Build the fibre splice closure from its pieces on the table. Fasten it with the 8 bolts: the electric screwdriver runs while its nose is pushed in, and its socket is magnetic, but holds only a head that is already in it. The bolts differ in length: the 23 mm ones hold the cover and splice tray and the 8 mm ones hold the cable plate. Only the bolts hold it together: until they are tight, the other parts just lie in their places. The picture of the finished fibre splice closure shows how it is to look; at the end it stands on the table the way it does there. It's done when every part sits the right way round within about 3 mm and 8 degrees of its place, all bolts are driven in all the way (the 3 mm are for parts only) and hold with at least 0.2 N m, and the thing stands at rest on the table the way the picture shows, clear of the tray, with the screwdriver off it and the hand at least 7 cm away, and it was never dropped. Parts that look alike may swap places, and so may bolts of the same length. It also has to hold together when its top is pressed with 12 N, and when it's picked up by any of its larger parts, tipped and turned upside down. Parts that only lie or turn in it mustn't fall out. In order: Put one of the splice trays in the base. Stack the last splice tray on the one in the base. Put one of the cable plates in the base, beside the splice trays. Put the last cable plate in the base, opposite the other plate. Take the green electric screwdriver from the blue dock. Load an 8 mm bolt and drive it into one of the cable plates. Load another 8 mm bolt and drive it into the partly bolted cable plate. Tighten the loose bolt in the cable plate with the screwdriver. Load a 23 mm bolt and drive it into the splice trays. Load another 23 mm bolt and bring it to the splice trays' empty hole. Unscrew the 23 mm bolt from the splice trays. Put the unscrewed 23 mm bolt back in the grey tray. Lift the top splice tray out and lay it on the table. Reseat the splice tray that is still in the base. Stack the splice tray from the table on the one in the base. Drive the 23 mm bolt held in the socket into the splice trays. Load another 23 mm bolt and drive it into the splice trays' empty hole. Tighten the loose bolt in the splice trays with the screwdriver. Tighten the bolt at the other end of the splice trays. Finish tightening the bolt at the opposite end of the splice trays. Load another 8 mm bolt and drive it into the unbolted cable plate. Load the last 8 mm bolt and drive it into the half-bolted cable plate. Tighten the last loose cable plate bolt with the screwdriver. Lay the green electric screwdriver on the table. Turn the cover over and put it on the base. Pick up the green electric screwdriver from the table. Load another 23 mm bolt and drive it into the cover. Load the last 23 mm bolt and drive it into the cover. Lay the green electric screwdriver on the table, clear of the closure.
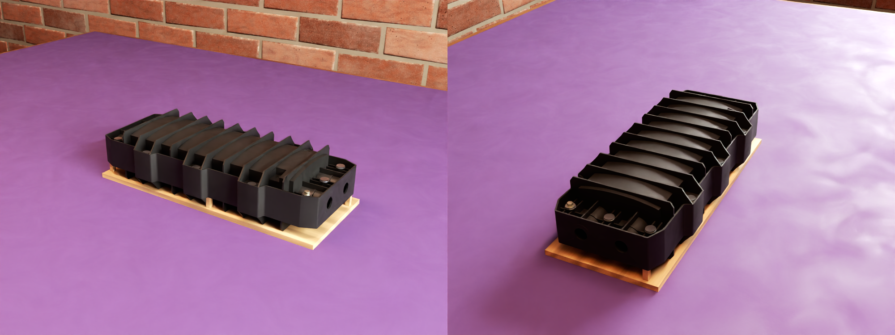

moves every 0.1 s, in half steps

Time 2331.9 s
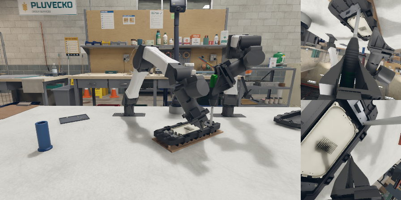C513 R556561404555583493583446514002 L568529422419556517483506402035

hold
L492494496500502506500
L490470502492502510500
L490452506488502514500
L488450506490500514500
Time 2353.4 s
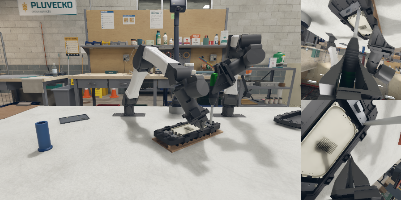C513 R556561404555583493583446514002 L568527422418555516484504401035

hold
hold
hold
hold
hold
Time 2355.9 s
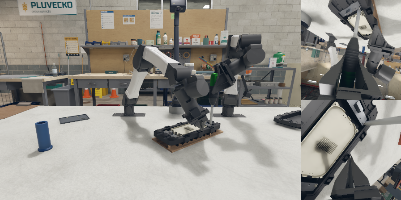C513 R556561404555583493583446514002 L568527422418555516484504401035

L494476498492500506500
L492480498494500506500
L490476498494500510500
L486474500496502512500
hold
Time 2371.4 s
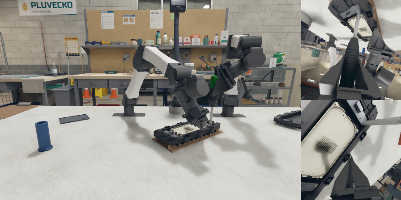C513 R556561404555583493583446514002 L567529422419555518483508402035

hold
L492496492
L490476500494500510500
L490454506488502514500
L494452502480504512500
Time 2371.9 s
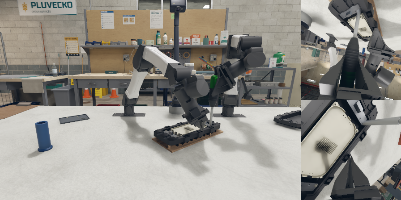C513 R556561404555583493583446514002 L567529422419555518483508402035

L496458498476506508500
L494456498478504510500
L490456500484502512500
L488474498492502512500
L488492494500502508500
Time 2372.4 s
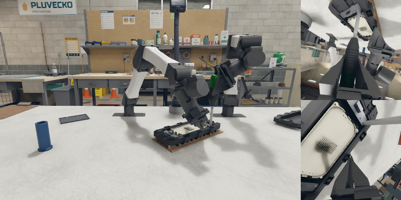C513 R556561404555583493583446514002 L568529422419555518483506402035

L490500494502500508500
L490504492502500506500
L490506492
L492504492502502504500
L492502494
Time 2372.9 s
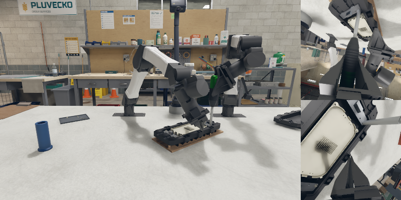C513 R556561404555583493583446514002 L568529422419556518483508402035

hold
hold
hold
hold
hold
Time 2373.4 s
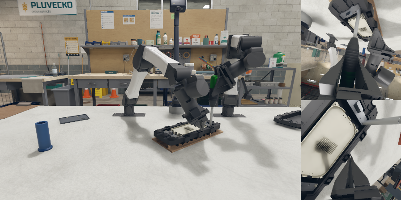C513 R556561404555583493583446514002 L568529422419556518483508402035

hold
hold
hold
hold
hold
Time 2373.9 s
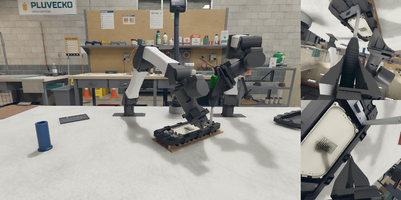C513 R556561404555583493583446514002 L568529422419556518483508402035

hold
hold
hold
hold
hold
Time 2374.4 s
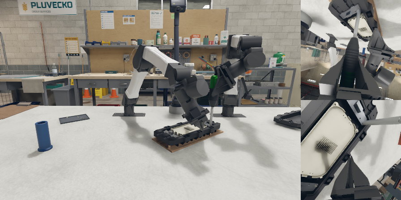C513 R556561404555583493583446514002 L568529422419556518483508402035

hold
hold
hold
hold
hold
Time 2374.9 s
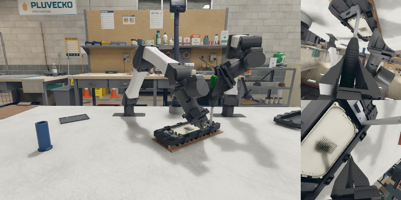C513 R556561404555583493583446514002 L568529422419556518483508402035

hold
hold
hold
hold
hold
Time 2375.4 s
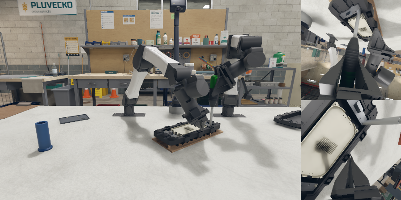C513 R556561404555583493583446514002 L568529422419556518483508402035

hold
hold
hold
hold
hold
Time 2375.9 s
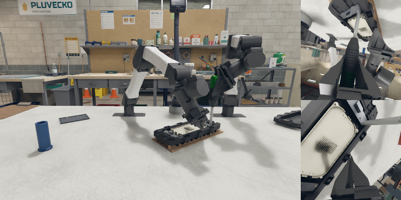C513 R556561404555583493583446514002 L568529422419556518483508402035

hold
hold
hold
hold
hold
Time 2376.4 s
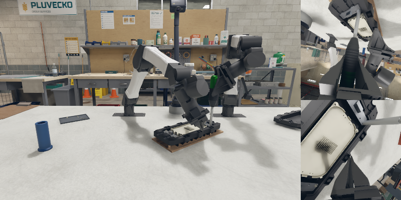C513 R556561404555583493583446514002 L568529422419556518483508402035

hold
hold
hold
hold
hold
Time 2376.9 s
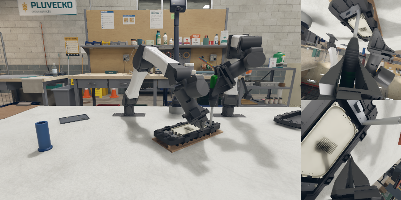C513 R556561404555583493583446514002 L568529422419556518483508402035

hold
hold
hold
hold
L492484500496500508500
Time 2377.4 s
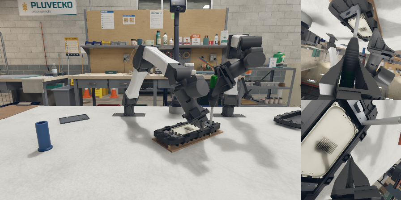C513 R556561404555583493583446514002 L568529422419556518483508402035

L492460506488502512500
L490452506482504514500
L490450502478506516500
hold
L488456500484504514500
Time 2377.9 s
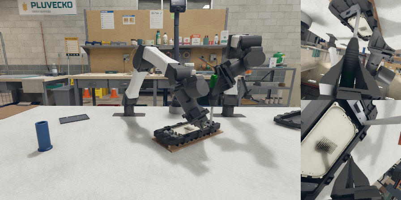C513 R556561404555583493583446514002 L568528422419555518482506402035

L486472498492502512500
L486492494502500508500
L488500492504500508500
L488504492504500506500
L490506492504500504500
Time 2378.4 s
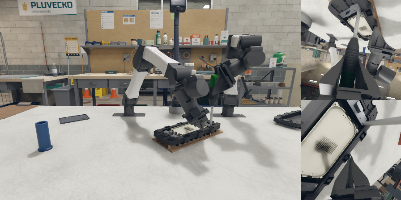C513 R556561404555583493583446514002 L568528422419555518482506402035

L490508492
hold
L490508492504500504500
hold
hold
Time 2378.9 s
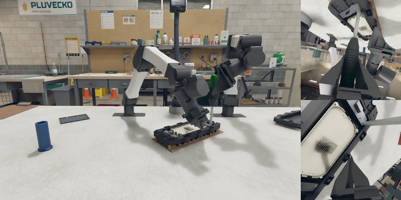C513 R556561404555583493583446514002 L568529422419555518482506402035

hold
hold
hold
hold
hold
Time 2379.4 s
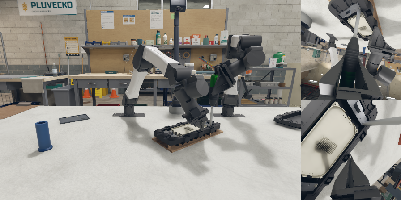C513 R556561404555583493583446514002 L568529422419555518482506402035

hold
hold
hold
hold
hold
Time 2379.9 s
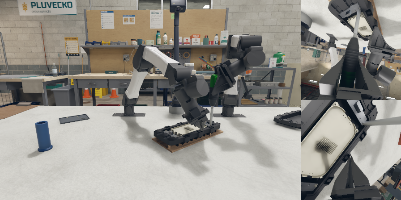C513 R556561404555583493583446514002 L568529422419555518482506402035

hold
hold
hold
hold
hold
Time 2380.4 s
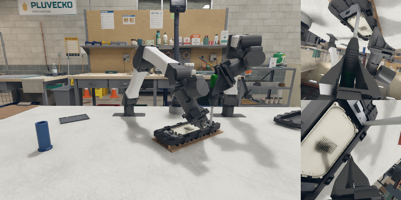C513 R556561404555583493583446514002 L568529422419555518482506402035

hold
hold
hold
hold
hold
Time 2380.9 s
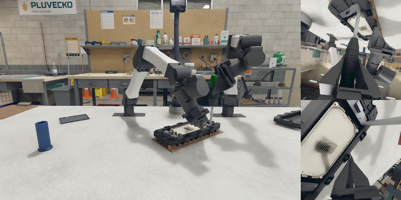C513 R556561404555583493583446514002 L568529422419555518482506402035

hold
hold
hold
hold
hold
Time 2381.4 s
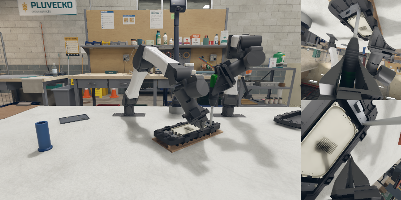C513 R556561404555583493583446514002 L568529422419555518482506402035

hold
hold
hold
hold
hold
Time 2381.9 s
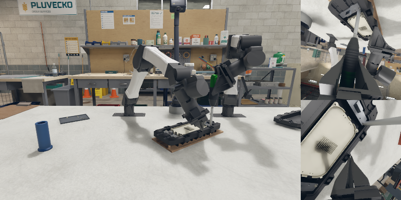C513 R556561404555583493583446514002 L568529422419555518482506402035

hold
hold
hold
hold
hold
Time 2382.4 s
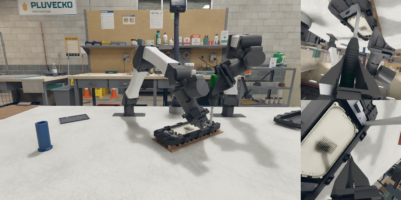C513 R556561404555583493583446514002 L568529422419555518482506402035

hold
hold
hold
hold
hold
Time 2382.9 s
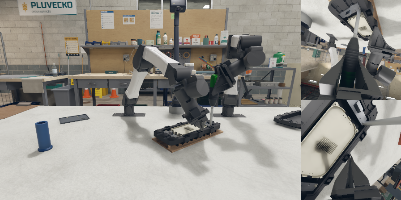C513 R556561404555583493583446514002 L568529422419555518482506402035

hold
hold
hold
hold
hold
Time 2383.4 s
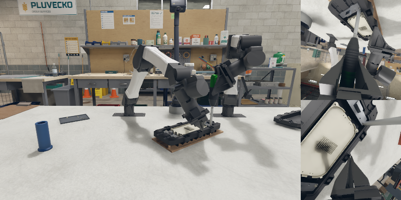C513 R556561404555583493583446514002 L567529422419555518482506402035

hold
hold
hold
hold
hold
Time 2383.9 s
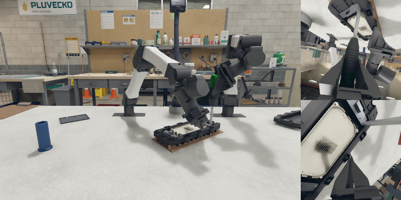C513 R556561404555583493583446514002 L567529422419555518482506402035

hold
hold
hold
hold
hold
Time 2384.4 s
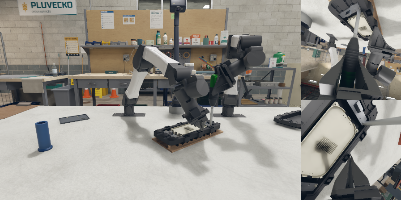C513 R556561404555583493583446514002 L567529422419555518482506402035

hold
hold
hold
hold
hold
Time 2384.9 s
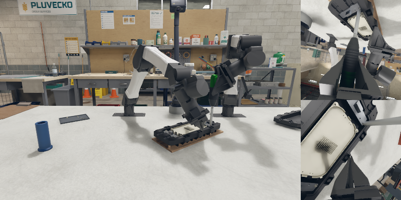C513 R556561404555583493583446514002 L567529422419555518482506402035

hold
hold
hold
hold
hold
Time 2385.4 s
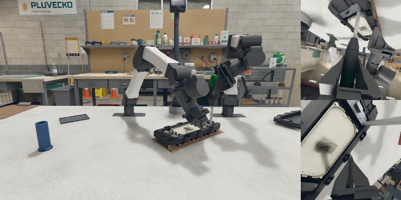C513 R556561404555583493583446514002 L567529422419555518482506402035

hold
hold
hold
hold
hold
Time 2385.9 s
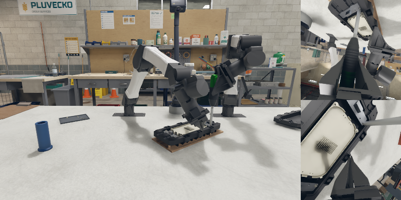C513 R556561404555583493583446514002 L567529422419555518482506402035

hold
hold
hold
hold
hold
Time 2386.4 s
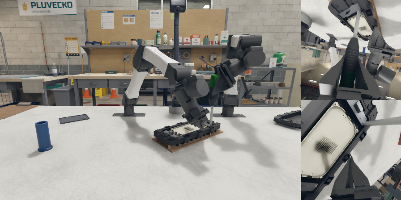C513 R556561404555583493583446514002 L567529422419555518482506402035

hold
hold
L492504492
L490482498496500508500
L490456504488502514500
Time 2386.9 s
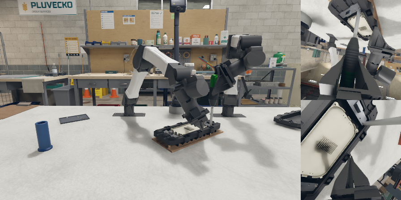C513 R556561404555583493583446514002 L568529422419555518482506402035

L490450508488500514500
L490450508490498514500
L488450508
L488454506490500514500
L486476500496502510500
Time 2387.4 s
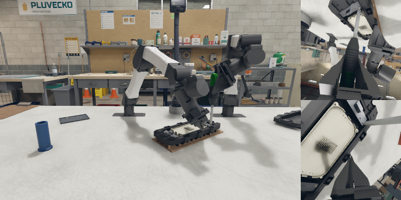C513 R556561404555583493583446514002 L568527423418555517483505402035

L486498494504502508500
L488506492506502506500
L488510492
L490508494506500504500
L492500496
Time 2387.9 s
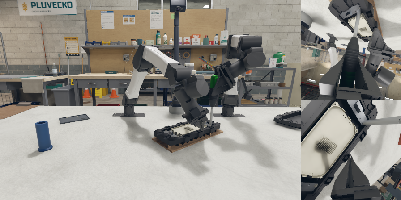C513 R556561404555583493583446514002 L567529422419555519483508402035

hold
hold
hold
hold
hold
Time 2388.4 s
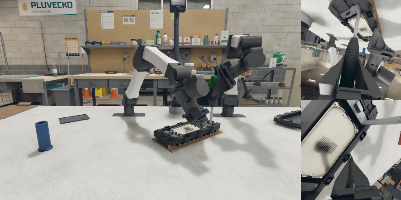C513 R556561404555583493583446514002 L568529422419555519483508402035

hold
hold
hold
hold
hold
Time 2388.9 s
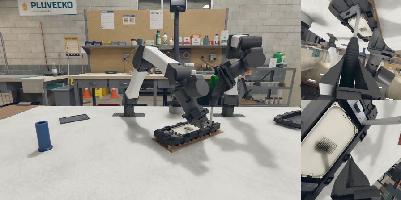C513 R556561404555583493583446514002 L568529422419555519483508402035

hold
hold
hold
hold
hold
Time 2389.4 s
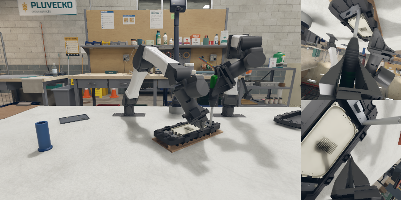C513 R556561404555583493583446514002 L568529422419555519483508402035

hold
hold
hold
hold
hold
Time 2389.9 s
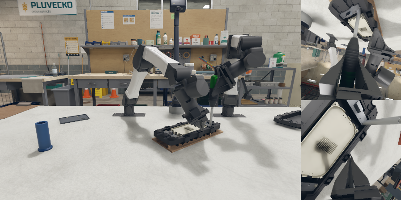C513 R556561404555583493583446514002 L568529422419555519483508402035

hold
hold
hold
hold
hold
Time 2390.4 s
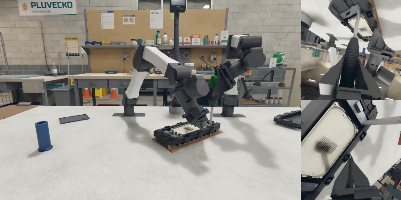C513 R556561404555583493583446514002 L568529422419555519483508402035

hold
hold
hold
hold
hold
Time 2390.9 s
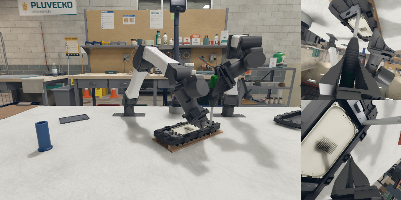C513 R556561404555583493583446514002 L568529422419555519483508402035

hold
hold
hold
hold
hold
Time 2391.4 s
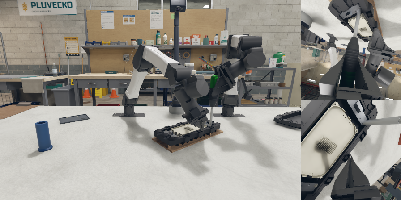C513 R556561404555583493583446514002 L568529422419555519483508402035

hold
hold
hold
hold
hold
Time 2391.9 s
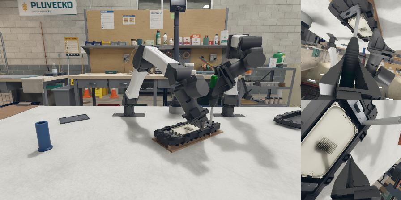C513 R556561404555583493583446514002 L568529422419555519483508402035

hold
hold
hold
hold
L492482500496500508500
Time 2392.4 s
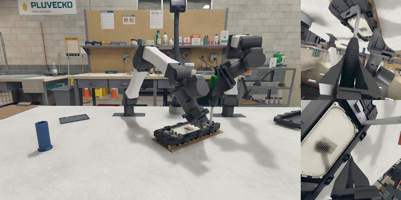C513 R556561404555583493583446514002 L568529422419555519483508402035

L492460504490500512500
L494454502482502512500
L496458496476506508500
L496458496476506510500
L492458498482504512500
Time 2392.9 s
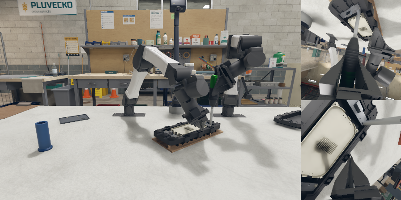C513 R556561404555583493583446514002 L568529422419555518482506402035

L488468496490502512500
L486486494498502510500
L486494492502500508500
L488498492502500506500
L490502492
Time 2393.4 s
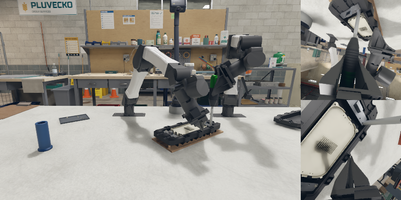C513 R556561404555583493583446514002 L568529422419555519482507402035

L492500492502500504500
L492500494
hold
hold
hold
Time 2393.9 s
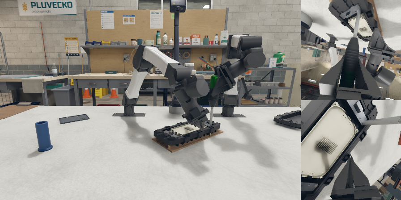C513 R556561404555583493583446514002 L568529422419555519482507402035

hold
hold
hold
hold
hold
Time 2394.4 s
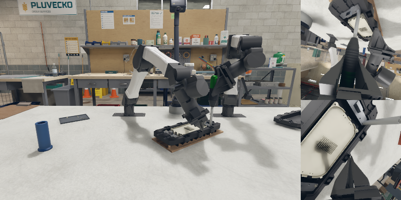C513 R556561404555583493583446514002 L568529422419555519482507402035

hold
hold
hold
hold
hold
